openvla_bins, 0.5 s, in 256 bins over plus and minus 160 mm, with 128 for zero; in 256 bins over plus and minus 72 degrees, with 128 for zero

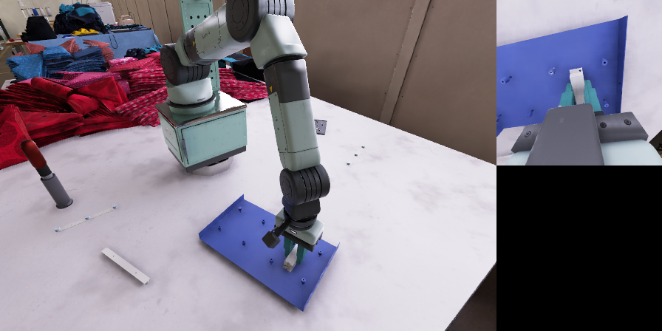R 114 214 594, 4 81 58, 79 33 -52, 21. Camera 553, -3 -82 -58

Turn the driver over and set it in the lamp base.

128 131 129 128 128 128 0
